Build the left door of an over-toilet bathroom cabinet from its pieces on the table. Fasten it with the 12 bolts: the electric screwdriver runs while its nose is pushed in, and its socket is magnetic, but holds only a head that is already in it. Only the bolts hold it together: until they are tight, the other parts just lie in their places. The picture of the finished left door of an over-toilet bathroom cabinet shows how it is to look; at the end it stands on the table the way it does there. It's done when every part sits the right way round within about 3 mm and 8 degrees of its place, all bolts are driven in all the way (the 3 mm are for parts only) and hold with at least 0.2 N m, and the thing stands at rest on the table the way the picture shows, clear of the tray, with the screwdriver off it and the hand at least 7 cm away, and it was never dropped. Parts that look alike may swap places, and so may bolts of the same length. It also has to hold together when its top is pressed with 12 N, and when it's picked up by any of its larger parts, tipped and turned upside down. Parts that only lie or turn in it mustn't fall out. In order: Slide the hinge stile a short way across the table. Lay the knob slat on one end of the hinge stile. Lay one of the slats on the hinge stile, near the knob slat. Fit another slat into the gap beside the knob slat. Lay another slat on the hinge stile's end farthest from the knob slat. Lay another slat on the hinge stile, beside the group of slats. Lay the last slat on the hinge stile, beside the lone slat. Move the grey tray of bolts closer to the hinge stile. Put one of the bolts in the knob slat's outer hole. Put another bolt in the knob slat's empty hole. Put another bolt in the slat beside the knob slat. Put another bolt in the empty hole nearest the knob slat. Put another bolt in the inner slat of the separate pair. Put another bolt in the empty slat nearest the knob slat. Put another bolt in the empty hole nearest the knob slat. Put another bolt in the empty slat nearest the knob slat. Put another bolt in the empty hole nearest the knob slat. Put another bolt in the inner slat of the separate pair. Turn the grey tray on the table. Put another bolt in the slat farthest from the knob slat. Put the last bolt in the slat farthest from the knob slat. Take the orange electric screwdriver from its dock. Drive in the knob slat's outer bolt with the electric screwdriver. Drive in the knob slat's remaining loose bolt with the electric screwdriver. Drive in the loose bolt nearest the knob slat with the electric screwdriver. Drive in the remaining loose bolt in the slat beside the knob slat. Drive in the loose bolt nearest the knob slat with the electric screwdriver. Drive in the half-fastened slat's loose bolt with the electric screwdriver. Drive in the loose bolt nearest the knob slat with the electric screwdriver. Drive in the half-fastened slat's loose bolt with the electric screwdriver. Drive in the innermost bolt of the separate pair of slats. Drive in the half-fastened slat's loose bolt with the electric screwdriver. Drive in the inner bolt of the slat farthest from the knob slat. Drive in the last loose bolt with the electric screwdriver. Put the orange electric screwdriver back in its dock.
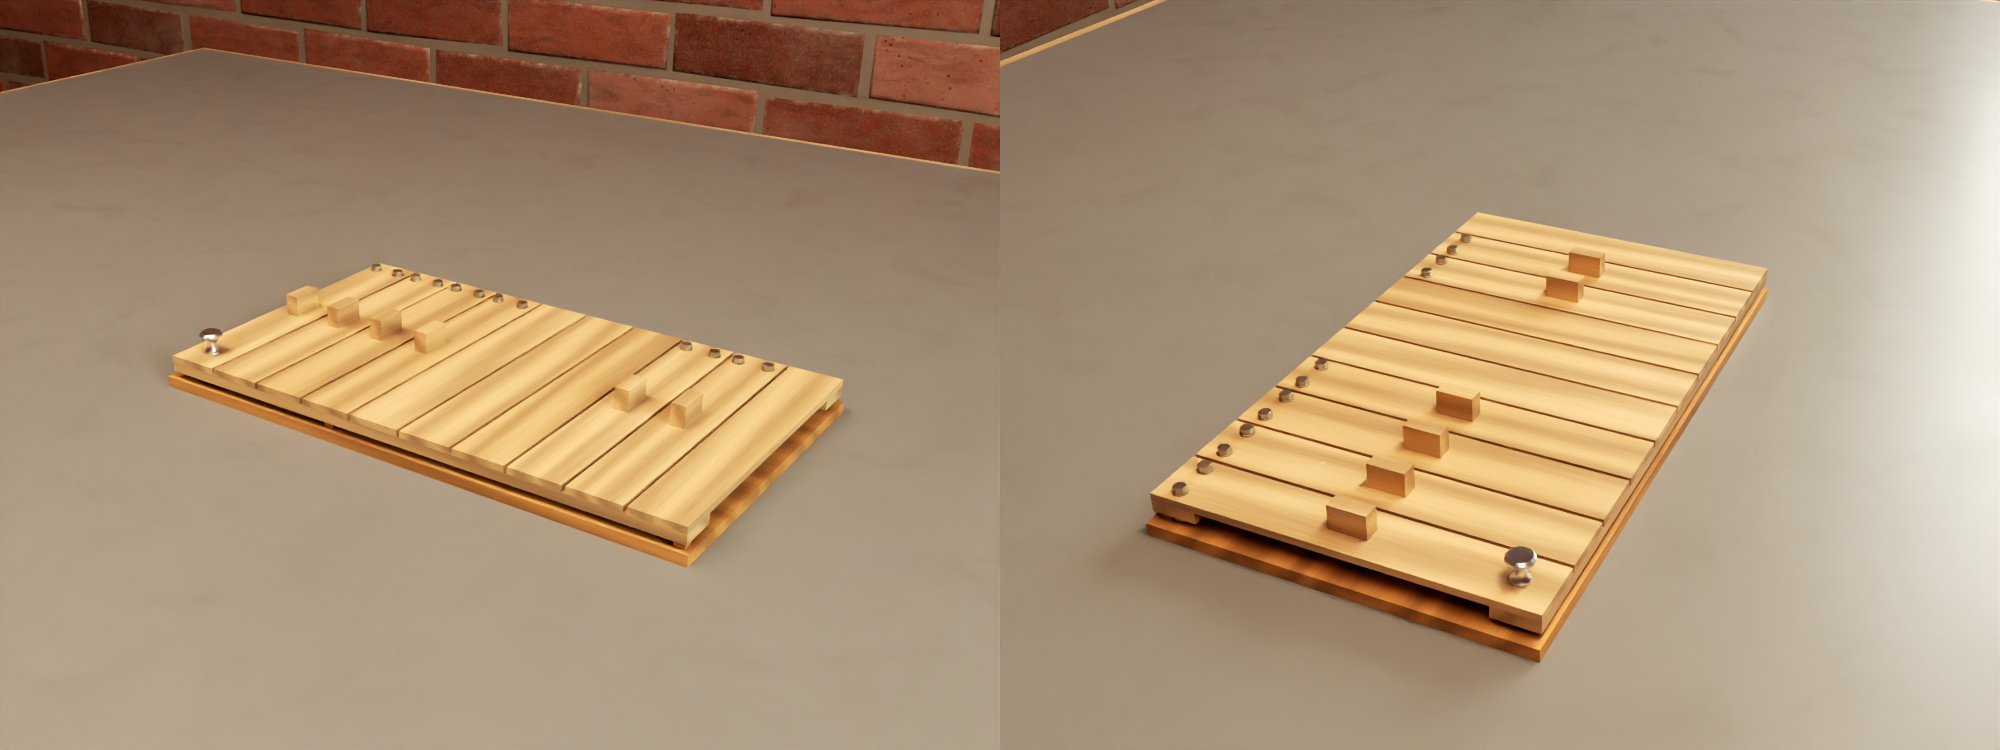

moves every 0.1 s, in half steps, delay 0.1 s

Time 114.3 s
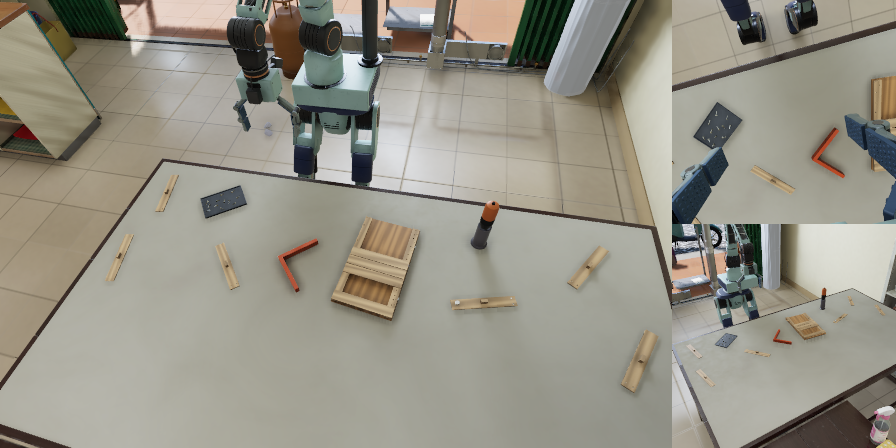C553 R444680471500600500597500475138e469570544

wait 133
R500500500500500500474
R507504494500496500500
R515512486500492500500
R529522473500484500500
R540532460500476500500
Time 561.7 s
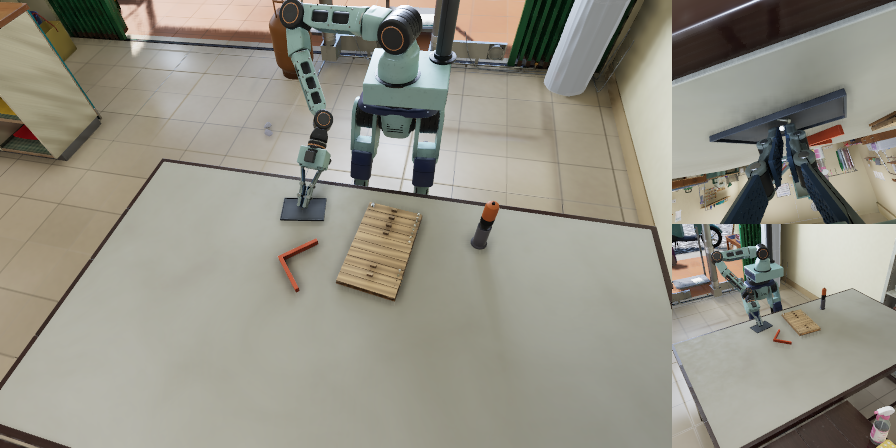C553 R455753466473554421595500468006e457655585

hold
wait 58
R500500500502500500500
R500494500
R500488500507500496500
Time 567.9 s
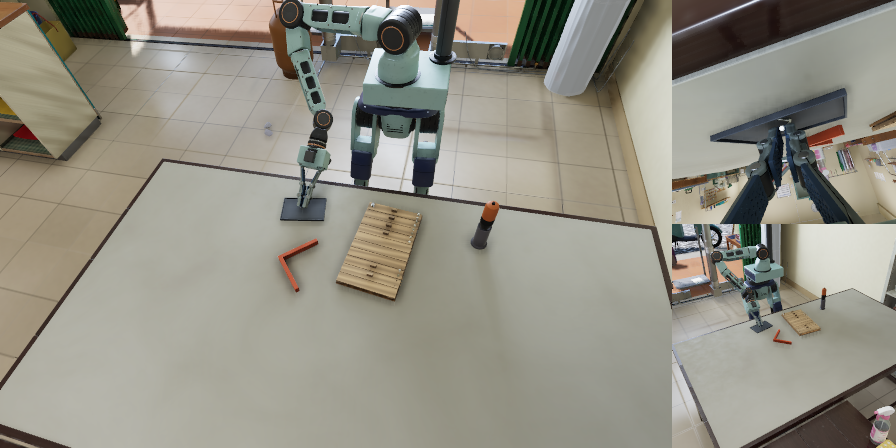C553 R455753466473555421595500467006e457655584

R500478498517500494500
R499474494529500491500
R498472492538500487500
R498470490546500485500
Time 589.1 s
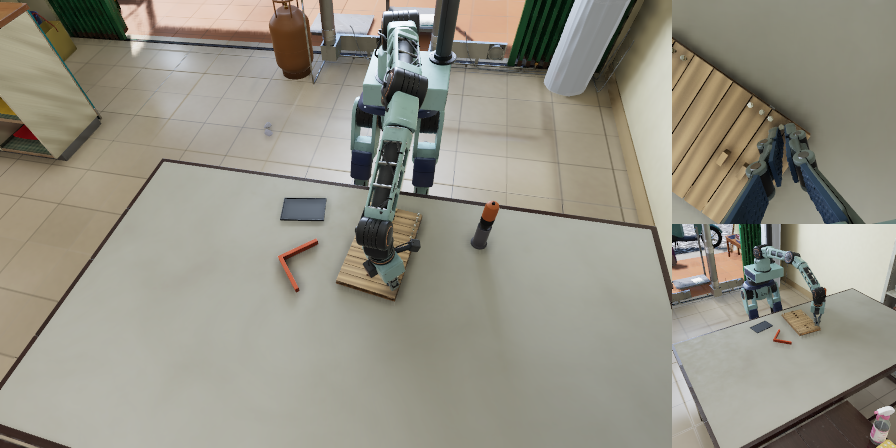C553 R524745383517598510548500412006e532643455

R500510500
R500506500
hold
hold
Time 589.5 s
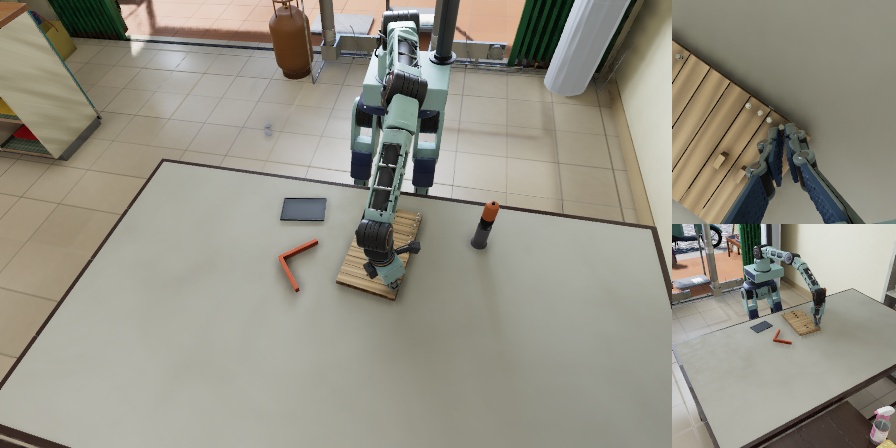C553 R524747383517598510548500412006e532644455

hold
hold
hold
R500500500500498500514
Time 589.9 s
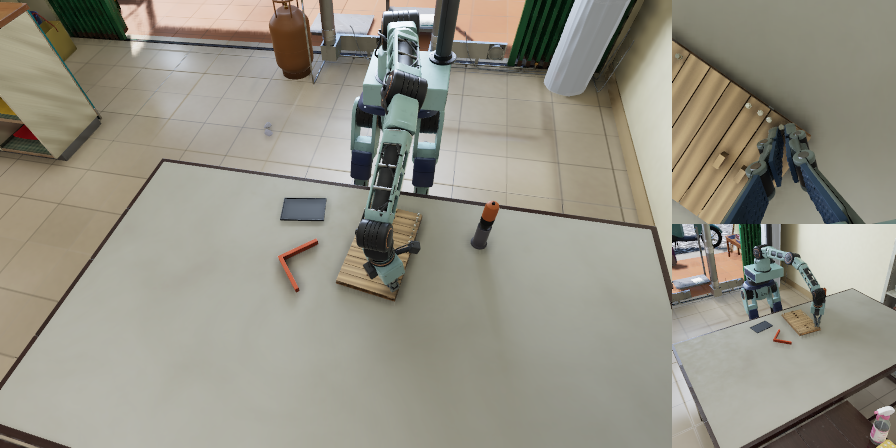C553 R524747383517598510548500412006e532644455

R500500500500498500505
R500500500500500500500
hold
R500500500
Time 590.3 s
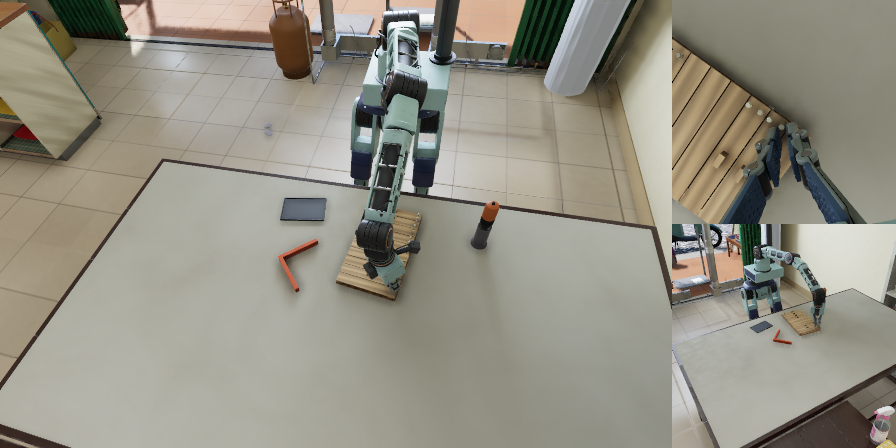C553 R524747383517598510548500413011e532644455

hold
hold
hold
hold
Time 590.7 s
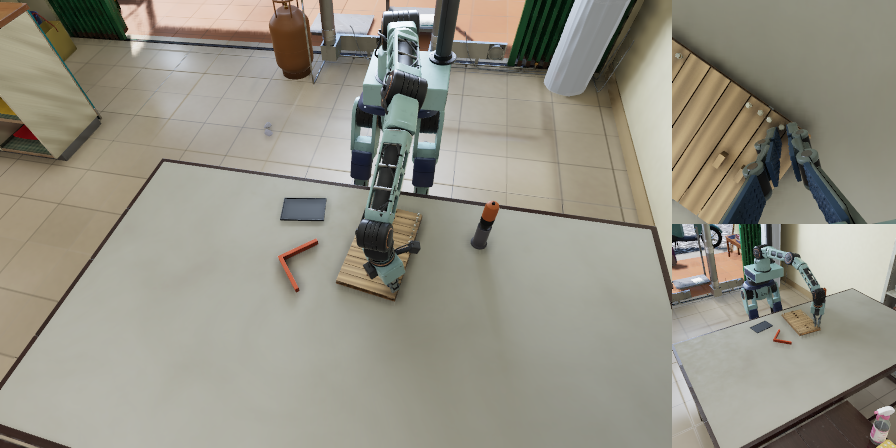C553 R524747383517598510548500413011e532644455

hold
hold
hold
hold
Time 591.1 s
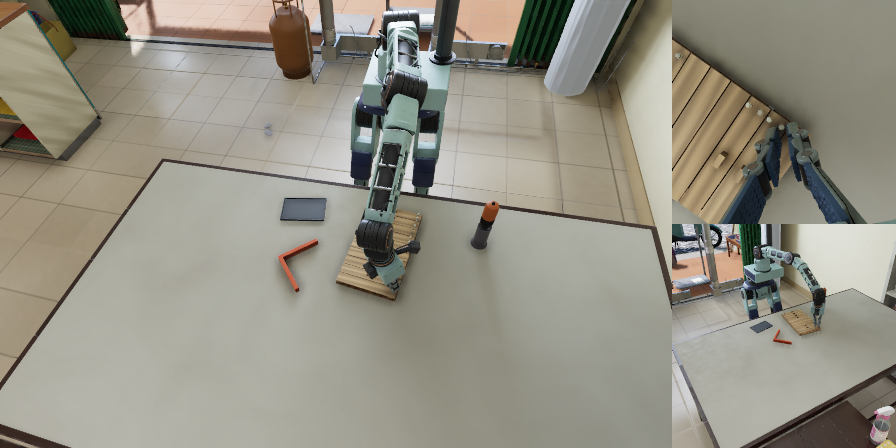C553 R524747383517598510548500413011e532644455

hold
hold
hold
hold
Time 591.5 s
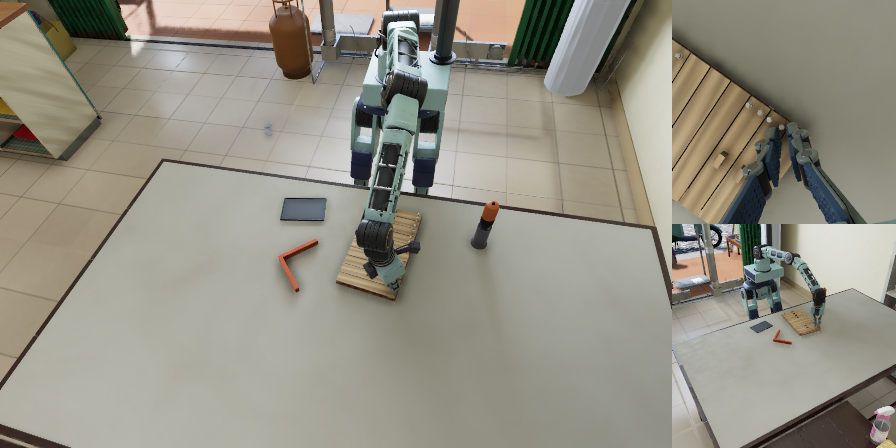C553 R524747383517598510548500413011e532644455

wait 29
R500498500
R500490500
R504478501
R512458506499496502500
R524440513497492505540
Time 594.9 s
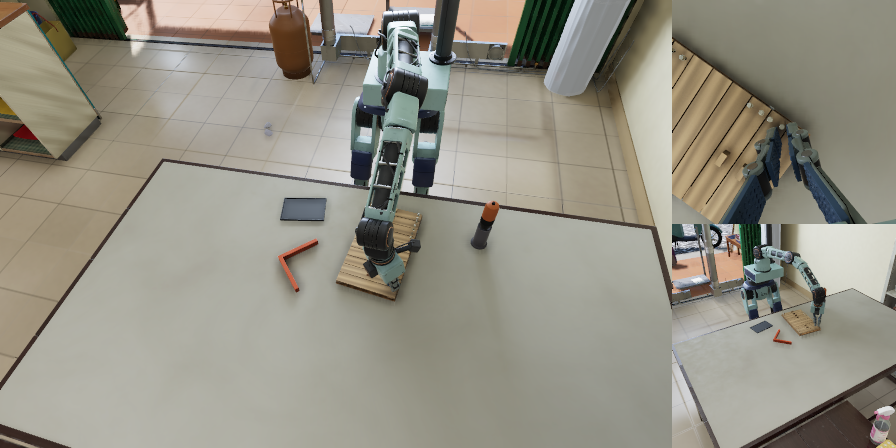C553 R524745384518598510548500412011e532642455

R536426520497490507540e554412518
R545418525496486507540
R551412527496484509540
R556410530496482509500
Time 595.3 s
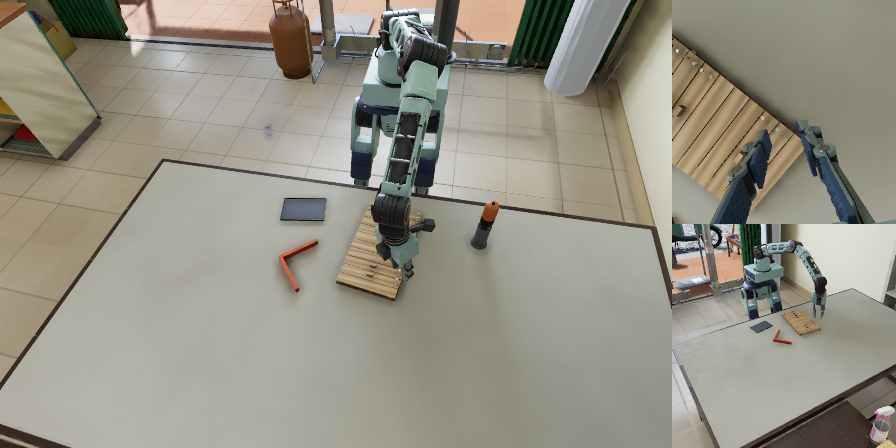C553 R531730387513599507555499417044e542623459

R559410532496482509500
R559414532496482509500
R562418529494482508500
R565430530496482507500
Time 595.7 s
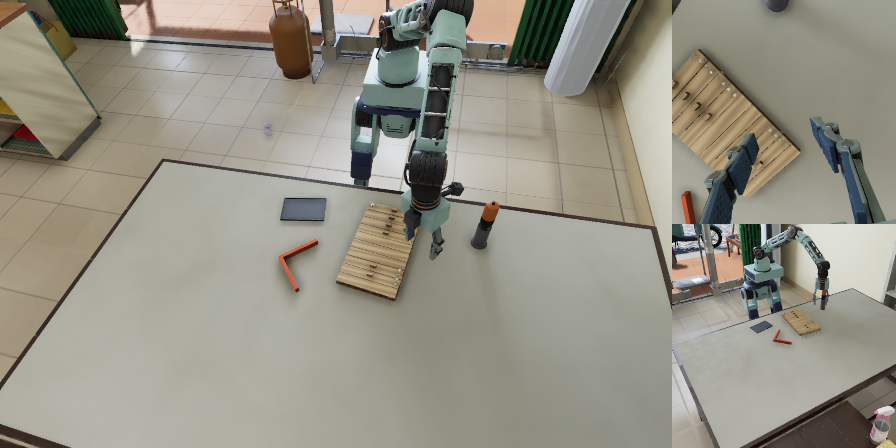C553 R544710394505600504566499425070e554603470

R572444535497480505500
R582462543499476504500
R590480551500474502500
R592490552500472500500e539474544
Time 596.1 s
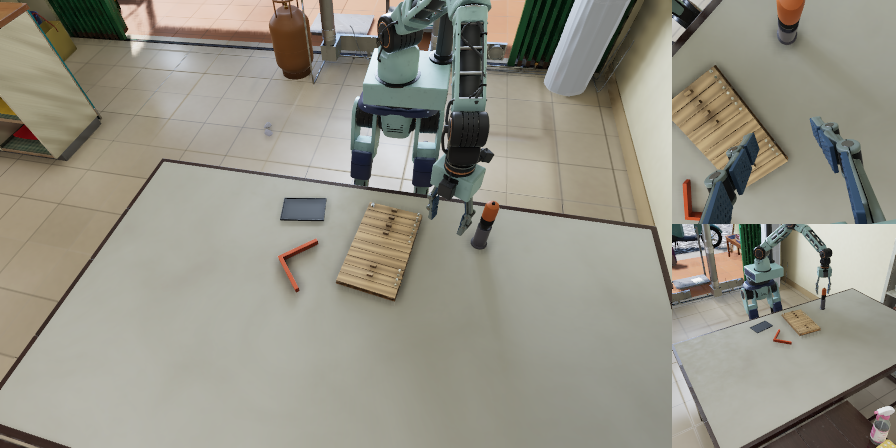C553 R562697404500600500579500438070e565589485

R589496549500472500500
R589498547502472500500
R581500541502476500500
R565500532500480500500
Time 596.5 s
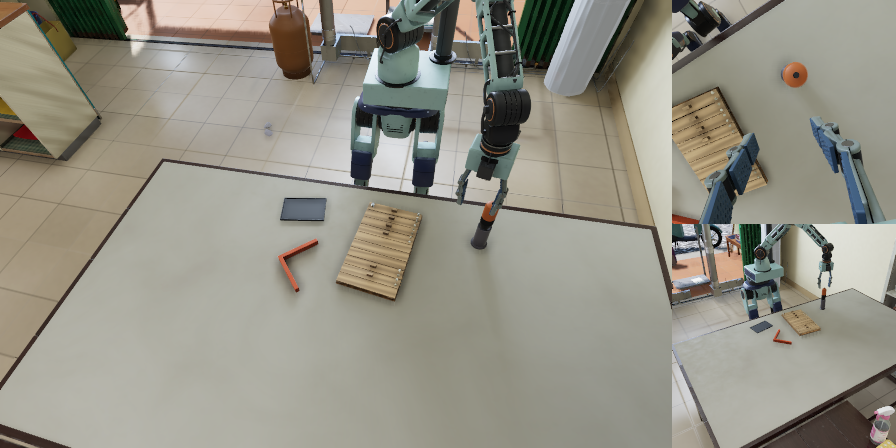C553 R580696414500600500589500454070e570586491

R546500522500486500500
R526500513502492500500
hold
hold
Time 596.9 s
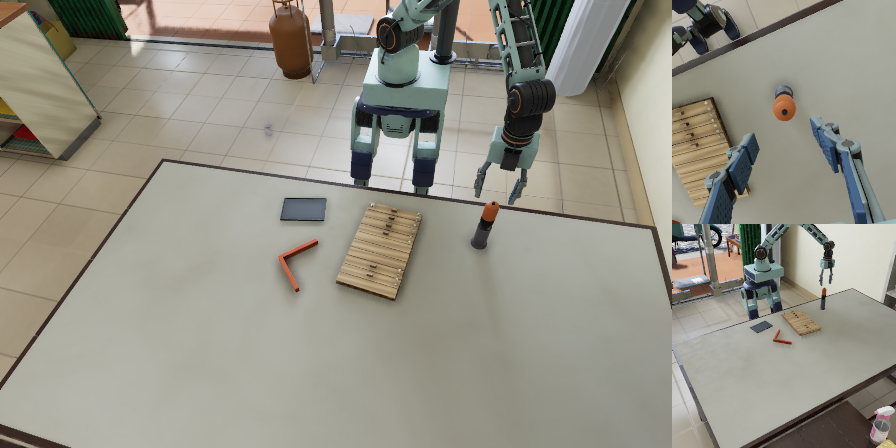C553 R590696419500600500593500464070e573585494

hold
hold
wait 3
R500502500500500500491
R502508501
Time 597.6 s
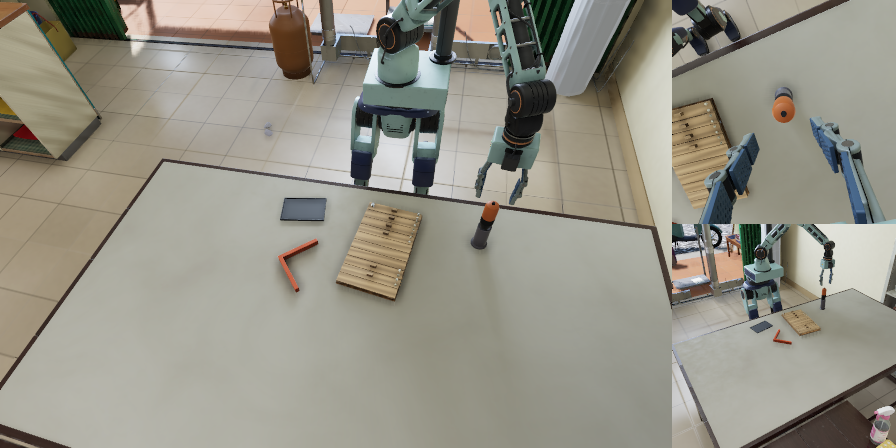C553 R590696419500600501593500464069e573585494

R503516505
R506528509
R507540513
R507552513
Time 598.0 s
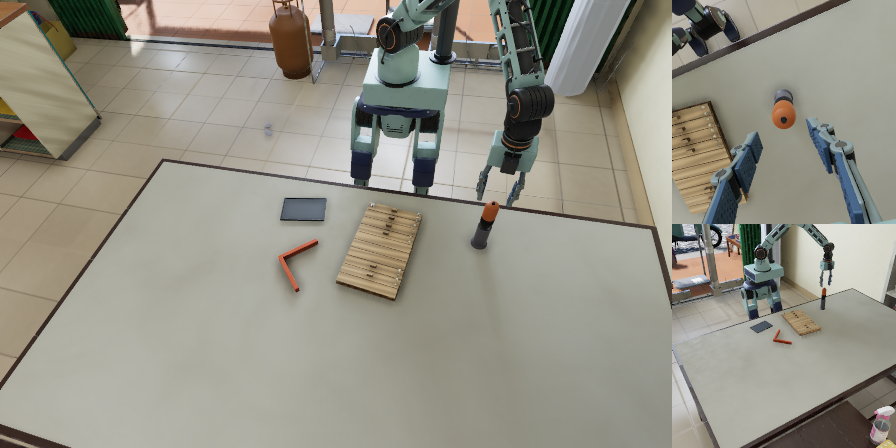C553 R591701421500600501593500464061e574586494

R507558511
R503558505
R503556503
R502550500
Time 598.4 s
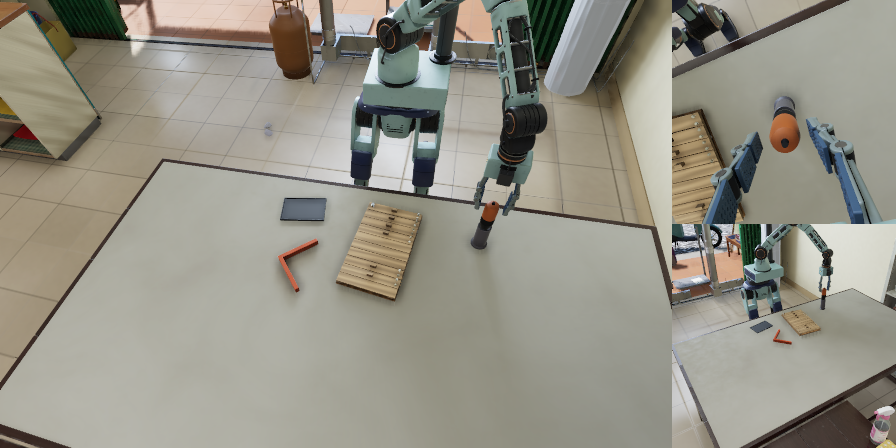C553 R592715423500600501593500464061e577591490

R501540498
R500526498
R500514500
R500508500
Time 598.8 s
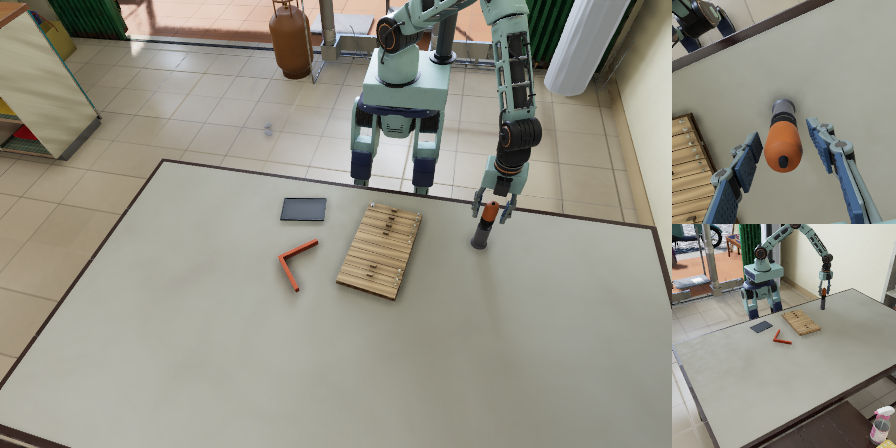C553 R592721422500600501593500464061e578594487

hold
hold
R502498501500500500460
R500498502500500500460
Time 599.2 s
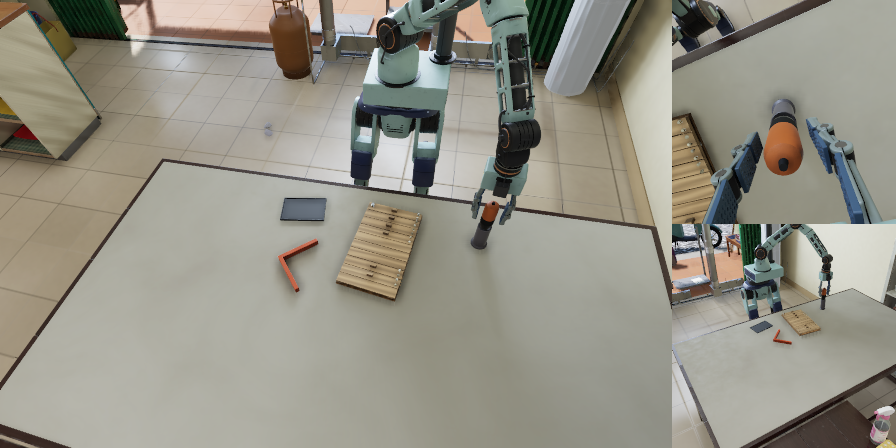C553 R593722422500600501593500464059e578595487

R500500500500500500460
R500500498500500500460
R501500498500500500490
R502500500498500500490
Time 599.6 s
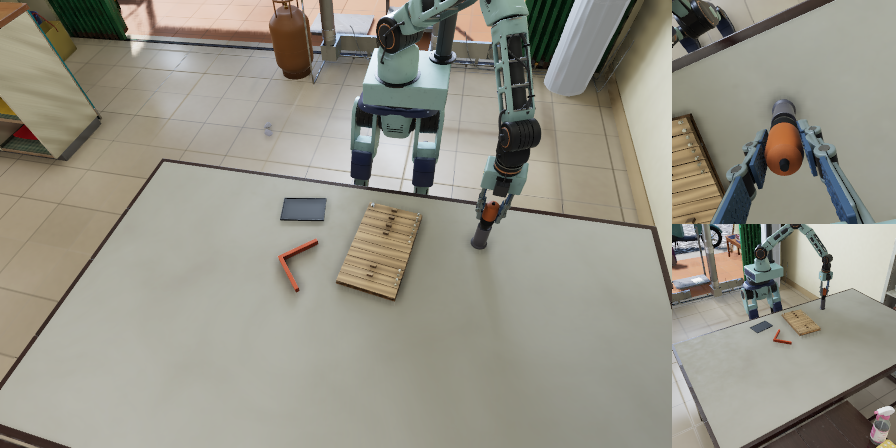C553 R592722422500600501593500464037e578595487

R502500500498500500490
hold
hold
hold
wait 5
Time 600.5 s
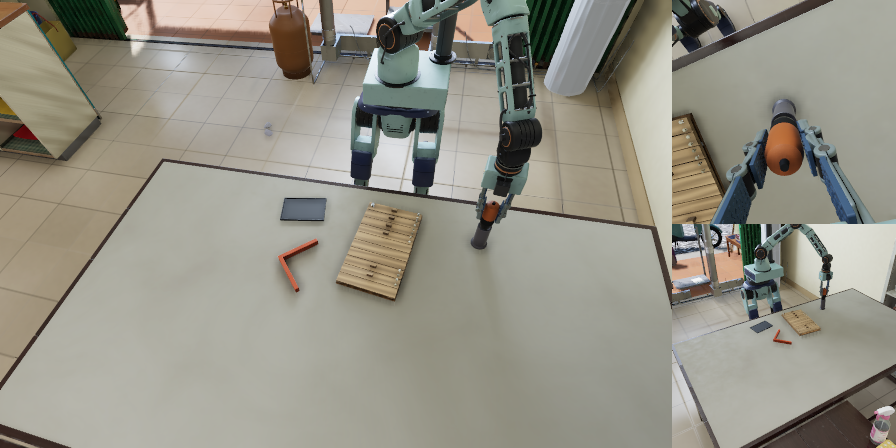C553 R593722423499600500593501464037e579595487

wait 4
R500494498
R500484498
R500472500
R499456502
R500442500
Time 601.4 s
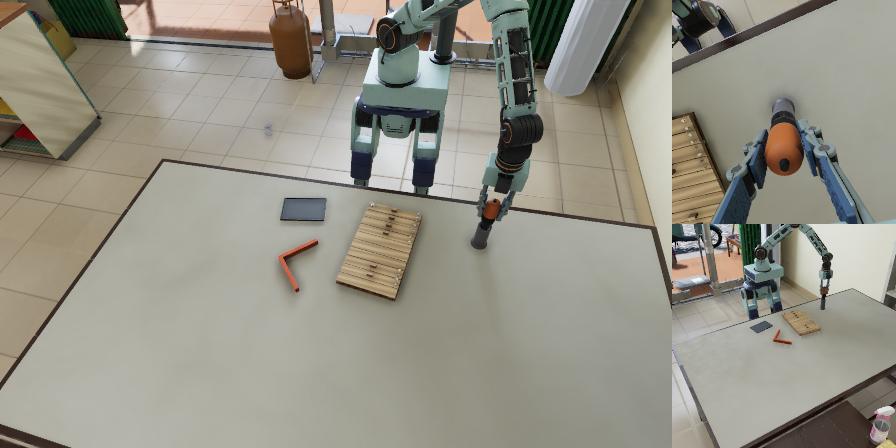C553 R593716422500600500593500464037e577592489

R498436500
R495434503
R486438509
R469448517
